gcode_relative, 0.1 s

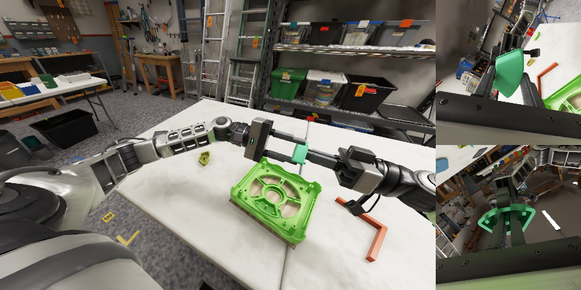R 448 -4 249, 0 100 3, -97 -1 25, 9. L 449 12 247, 0 -100 0, -26 0 -97, 43. Base. Head 30 38. Camera 115 43 480, 68 39 -61, 50 -87 0

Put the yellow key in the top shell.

T1 G91 G1 X0.0 Y0.0 Z0.0 A0.0 B0.0 C0.0 S0.0
T2 G91 G1 X0.0 Y0.0 Z0.0 A0.0 B0.0 C0.0 S29.9
